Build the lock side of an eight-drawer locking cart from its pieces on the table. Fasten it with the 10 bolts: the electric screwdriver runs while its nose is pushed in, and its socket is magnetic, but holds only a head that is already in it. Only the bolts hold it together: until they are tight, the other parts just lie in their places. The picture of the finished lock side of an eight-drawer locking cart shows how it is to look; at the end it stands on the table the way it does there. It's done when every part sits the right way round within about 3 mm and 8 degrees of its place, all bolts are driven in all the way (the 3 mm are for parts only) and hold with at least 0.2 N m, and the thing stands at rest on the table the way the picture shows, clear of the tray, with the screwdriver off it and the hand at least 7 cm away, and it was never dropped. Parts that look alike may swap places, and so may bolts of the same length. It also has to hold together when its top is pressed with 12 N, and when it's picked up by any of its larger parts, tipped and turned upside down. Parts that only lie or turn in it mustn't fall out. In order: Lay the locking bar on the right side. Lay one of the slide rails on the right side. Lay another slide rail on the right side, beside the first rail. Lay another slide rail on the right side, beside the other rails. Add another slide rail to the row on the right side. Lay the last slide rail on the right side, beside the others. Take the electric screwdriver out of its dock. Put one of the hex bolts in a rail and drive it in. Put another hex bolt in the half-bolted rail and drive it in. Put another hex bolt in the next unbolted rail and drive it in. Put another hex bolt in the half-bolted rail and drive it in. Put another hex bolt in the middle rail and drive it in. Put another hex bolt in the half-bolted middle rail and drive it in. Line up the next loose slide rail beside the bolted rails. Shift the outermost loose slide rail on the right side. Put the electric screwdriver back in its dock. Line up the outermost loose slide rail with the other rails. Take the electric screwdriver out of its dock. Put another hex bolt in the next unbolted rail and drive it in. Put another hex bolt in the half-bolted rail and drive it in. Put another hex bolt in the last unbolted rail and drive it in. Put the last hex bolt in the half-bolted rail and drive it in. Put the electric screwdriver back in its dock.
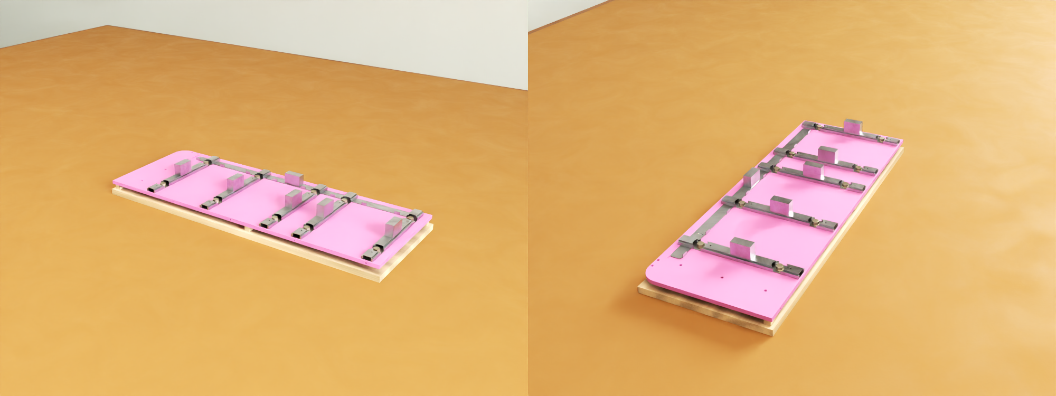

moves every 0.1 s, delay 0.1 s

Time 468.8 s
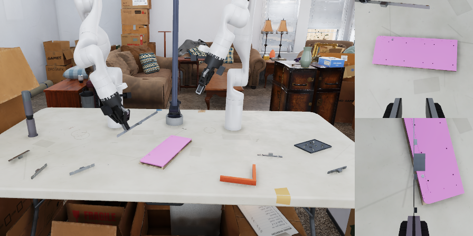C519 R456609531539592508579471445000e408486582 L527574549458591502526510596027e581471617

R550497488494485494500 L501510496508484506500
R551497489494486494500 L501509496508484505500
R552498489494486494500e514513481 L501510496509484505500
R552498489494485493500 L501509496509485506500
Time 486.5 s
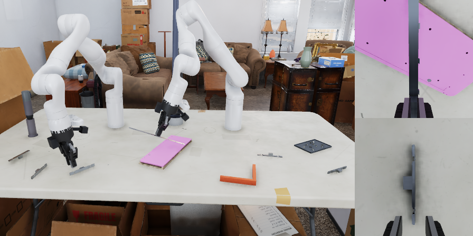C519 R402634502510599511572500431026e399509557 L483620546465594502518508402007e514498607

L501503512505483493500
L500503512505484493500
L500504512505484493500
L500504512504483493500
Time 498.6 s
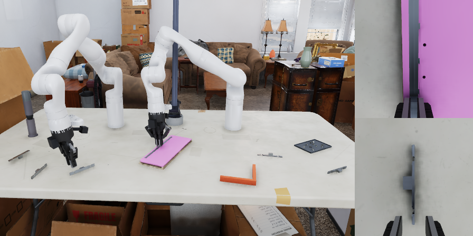C519 R402634502510599511572500431026e399509557 L483639559504600497591495458007e488525631

L501502501
L501502502502500502500
Le498503501
L501502503
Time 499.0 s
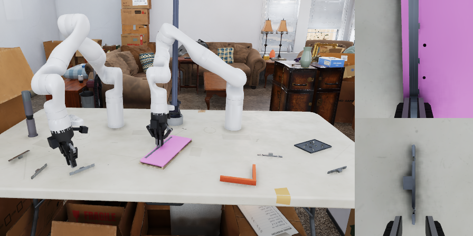C519 R402634502510599511572500431026e399509557 L483639559499600500591501458007e490522628

hold
L501502502
hold
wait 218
R500504500
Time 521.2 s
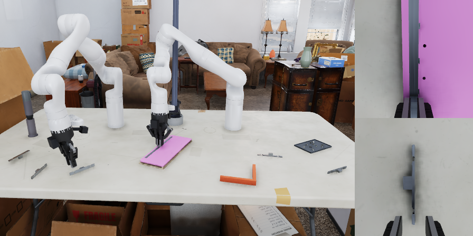C519 R402634502510599511572500431026e399509557 L483639559499600500591501458007e489523629

R500513500
R500521501
R501520501
R501513500
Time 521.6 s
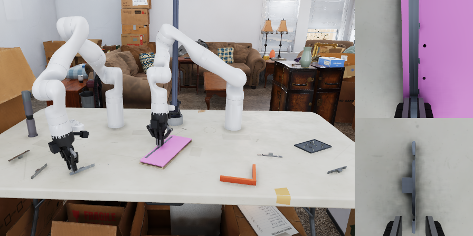C519 R402640502510599511572501431026e399512555 L483639559499600500591501458007e489523629

R501507500
hold
R500500500
R500500500500500500474
hold
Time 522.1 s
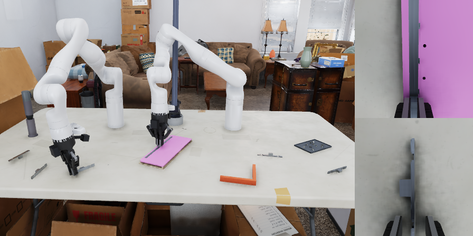C519 R402643502510599511572500431026e399513554 L483639559499600500591501458007e489523629

hold
hold
hold
hold
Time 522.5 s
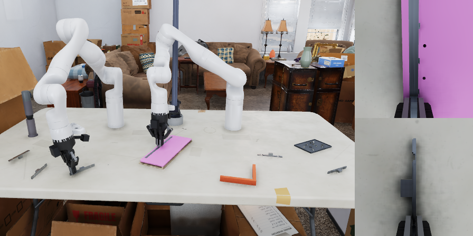C519 R402643502510599511572500431003e399513553 L483639559499600500591501458007e489523629

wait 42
R500499500 L501502501500500499514
R499490499 L501502501500500499512
R498479498
R499470498500504499500
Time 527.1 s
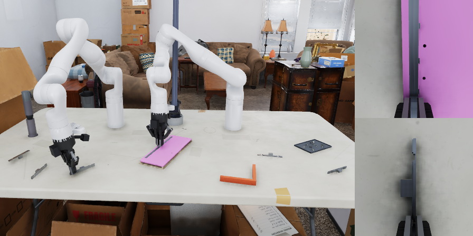C519 R402640502510599511572500431003e399511555 L483639559500600500591500458013e489524629

R501471501500510497500
R506473502500515496500
R511475505501517495500 L499499500
R517479508502518494500 L500490500
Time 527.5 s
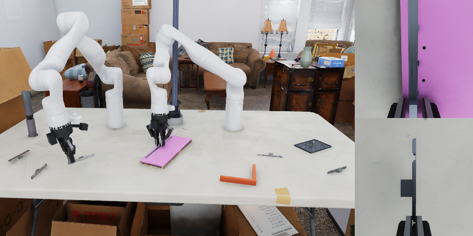C519 R403629502514599509563498422003e398506559 L483639560500600500591500458019e489524629

R518481509502518494500 L500479500
R520484511502518494500e505485514 L501475499500506502500
R521486512502517494500 L503480499500513503507
R522487512502517494500 L504484496500517503500
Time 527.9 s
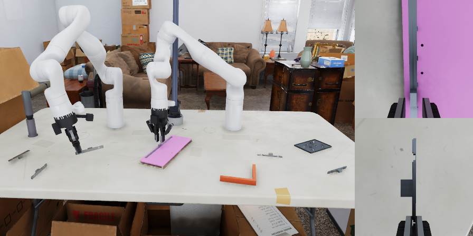C519 R412620506525597506537496407003e400498567 L484632560498600500588501453019e493517630

R523488513503517494500 L503485495500518503500
R523489513504517494500 L503485495500518503500
R523490514504517494500 L504484495499518504500
R522490513504517493500 L505484495498519504500
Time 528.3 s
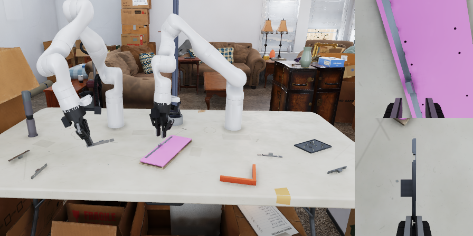C519 R421616511534594503512499401003e401493573 L485625558493600500573505431026e500508626

R522489513504517493500 L505485495498518504500
R521490513505516493500 L503486495499518504500
R522490512505516493500 L505485493498518503500
R522490512506516493500 L505485493498518503500e515486492
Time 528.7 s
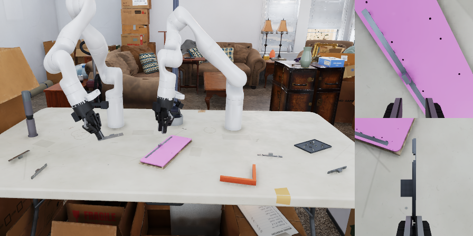C519 R429612516542591500491504401003e402490577 L487620556488599500554507416026e505502623

R522489512506516493500 L505485494498518504500
R523488512506516493500 L506485492497518504500
R523488513507516493500 L505485494497518504500
R523489513507515492500 L505486494497518504500
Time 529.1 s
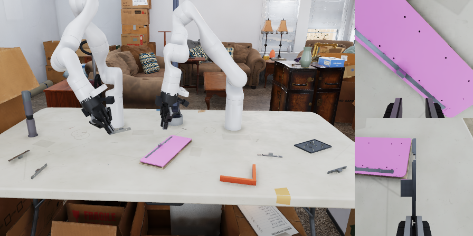C519 R440607522551586497466517408003e404485584 L490612552482598501526505404026e515494619

R523490513507515492500 L506485492496518504500
R523489513508515492500 L506485492496518504500
R523489513508514492500 L505486492496518504500
R523489513508514492500 L505486492496517503500e514492494
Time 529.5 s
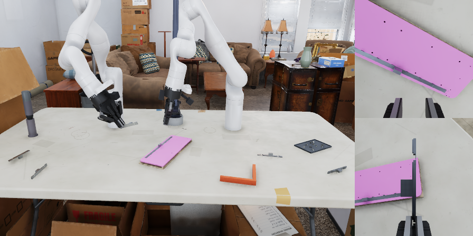C519 R448603527558581494451529418003e405483588 L492607550477597501503501400026e521490616

R523489513509514492500 L505486493496517503500
R523488513509514492500e508494512 L506486493495518504500
R522488513509514492500 L506486493495518505500
R522489512509513492500 L506486494495517504500
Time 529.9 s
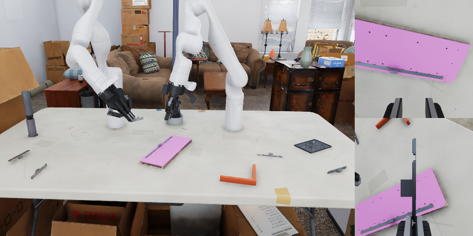C519 R459597533566575491438547437003e408479594 L494600546471596501473493404026e530485612

R523489511510513491500 L506485494495517504500
R524489512510512491500 L505485494494517504500
R523489511510512491500 L506486493494517504500
R523491510511512491500 L505486493494517504500
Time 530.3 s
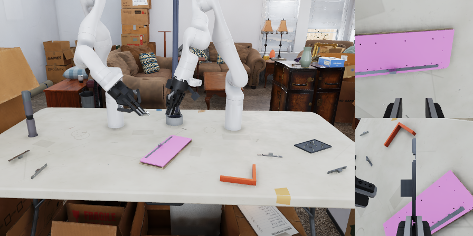C519 R468593537572569489435561455003e409478597 L497595544467594501454485413026e536482611

R523492510511512491500 L505485492494517504500
R526493509511512491500 L505485493493517504500
R527494506511512491500 L506485492493517504500
R527496504511511491500 L506486492493517504500e510497496
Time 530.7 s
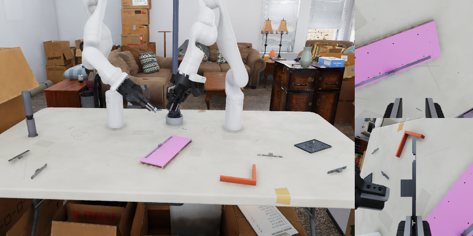C519 R479590542579560486438576480003e411477599 L499588540461592501432472432026e544479608

R526497502511510491500 L505485493493517504500
R524499502509508493500 L505486493493516504500
R519500499506505495500 L506486493492516504500
R512501500503502497500 L506486493492516504500
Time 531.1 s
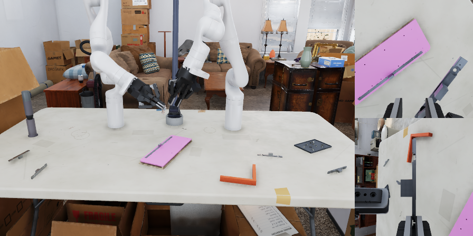C519 R490589542583554483446584500003e413479595 L502582537456590502420462454026e548478607

L505485493492517505500
R500500500 L504486491492517504500
L503487489492516504500
L499494491491515504500
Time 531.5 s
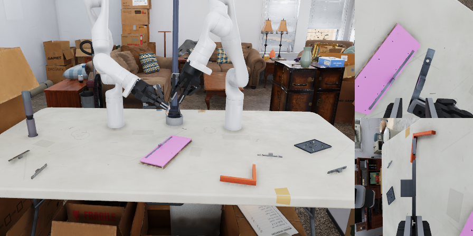C519 R492589542583552483447585502003e413479594 L503576533451587502414453480026e552477604

L495505495491515504500
L491512499494512504500
L491513499496507503500
L495509499498503501500
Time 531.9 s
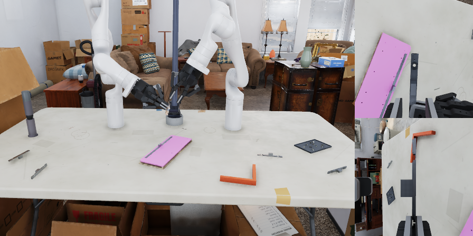C519 R492589542583553483447585502003e413479594 L502577532448585503415448500026e552478602

L497504501
hold
L500500500
hold
hold
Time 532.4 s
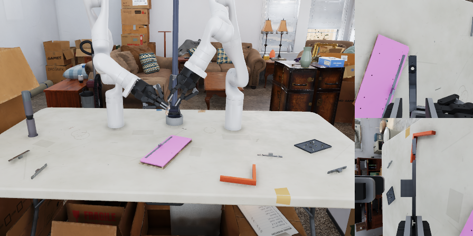C519 R492589542583552483447585502003e413479594 L500580531447585503415447504026e551479600

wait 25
L498503500
L494510502e492503499
L491517503
L491516502
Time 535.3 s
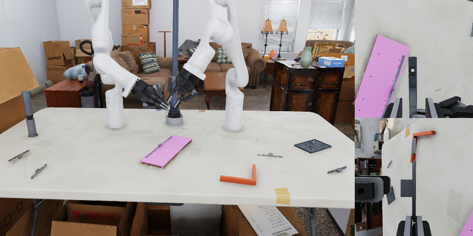C519 R492589542583552483447585502003e413479594 L498583532447585503415447504026e549480600

L493511500
L496506500
hold
hold
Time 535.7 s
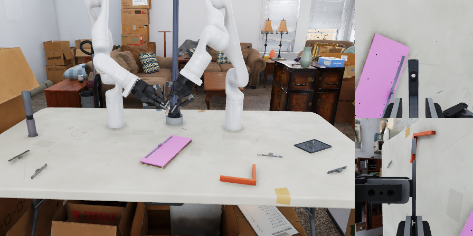C519 R492589542583552483447585502003e413479594 L496587532447585503415447504026e547481598

L500500500500499500474
hold
hold
L501499500
hold
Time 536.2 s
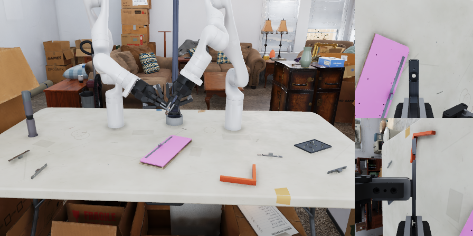C519 R492589542583552483447585502003e413479594 L496587532447585502415447503007e547481599

hold
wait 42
R500500500500501500514
R500500500500501500513
L500500500500500500500
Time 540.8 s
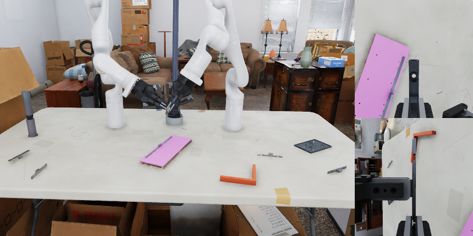C519 R492589542584552483447585502003e413479594 L496587532447585502415447503007e547481599

hold
hold
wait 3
R499499500
R491495502
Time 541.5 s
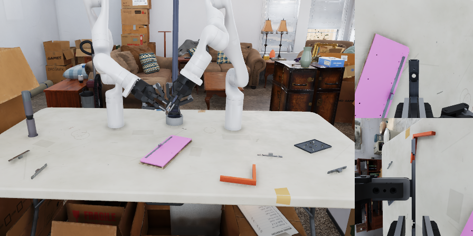C519 R492589542583552483447585502019e413479595 L496587532447585502415447503007e547481599

R480490503500500500507
R466490501500500504500
R456495497501500508500 L500499501
R450502493501500511500 L504497504501499499500
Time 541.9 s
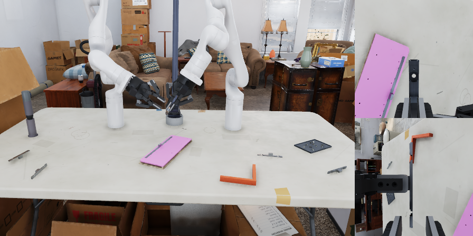C519 R484586543582554482445584502026e411477600 L496587532447585502415447503007e547481599

R449510490501500512500 L508496509501498498500
R449514488501501512500 L510502517503493496500
R449516487501501512500 L509512524506489494500
R449517488501501512500 L508518528507486492500
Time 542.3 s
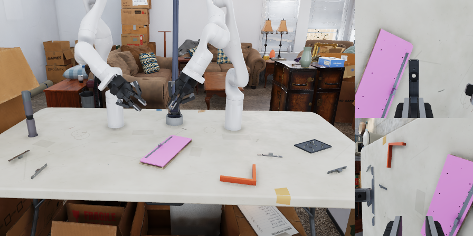C519 R460589539571568482432573504026e408475604 L499587537450587502414450495007e549478604

R449516488501500512500 L508521529507485491500
R449516488501500512500 L506521530507484491500
R450517488501501513500 L505522529507484491500
R450517488502501513500 L505521528506484491500e490500518
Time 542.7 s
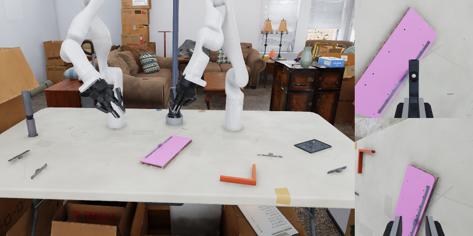C519 R442595534561577482422562505026e406476602 L502595548459591501412461474007e549477610

R449516488502501512500 L506521529506484491500
R448516487501501512500 L506522529505484491500
R449515486501500512500 L506523529504484491500
R449514487501500513500 L506523529504483491500
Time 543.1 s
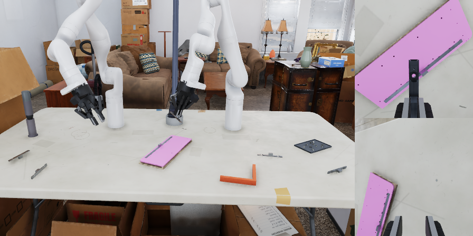C519 R420602529546587482413548507026e404479597 L504604560470595501417475450007e545477617

R449513488501501513500 L506522529504483491500
R450513487501501512500 L505522529503483491500
R450513487501501512500 L506523529502483491500
R450515488501501512500 L506525526502483491500
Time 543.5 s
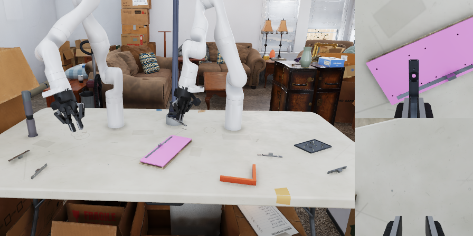C519 R399607524531594484406532508026e402482591 L507613572482598501430488430007e539479624

R452517489501501512500e500512479 L506527524502483492500e468516518
R453522489502501512500 L504529520501484492500
R456526488501500512500 L503529515501485493500
R466534491501500512500 L501527508501489495500
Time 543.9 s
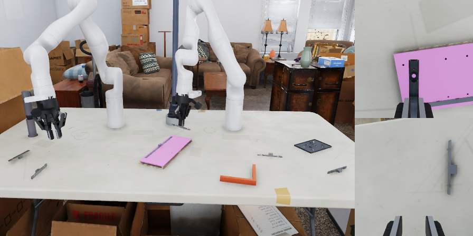C519 R376616518512598485401514510026e400489579 L509626583496600500451498413007e523487633

R479540495501500511500 L500524503500494497500
R492538497501500508500 L500516500
R496532500
R500519500
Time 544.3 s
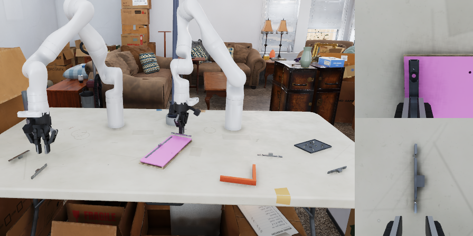C519 R368630516500599487400502510026e401495571 L509634585500600500458500409007e516492632

hold
R501499499499500501500
R501499500
hold
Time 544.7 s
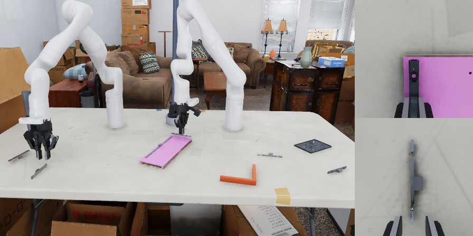C519 R368635516499599487401500510026e400497569 L509635585500600500458500409007e516492632

hold
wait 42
L500502500
L500503500
L500505500
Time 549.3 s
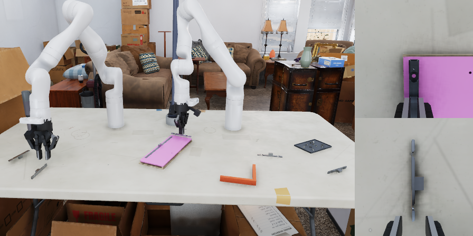C519 R368635516499599486400500510026e400497569 L509635585500600500458500409007e516492632

L500505500
L500506500500499500500
L499505500
L500504500
